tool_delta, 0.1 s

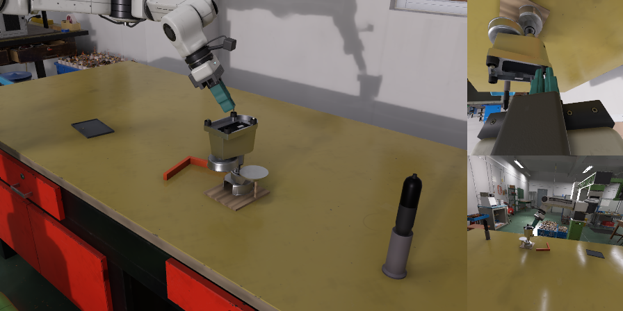R -8 362 1067, 51 86 -7, 15 0 99, 6. Base. Camera 1346, 1 43 90, 100 -2 0

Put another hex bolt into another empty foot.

R501500504500500500494
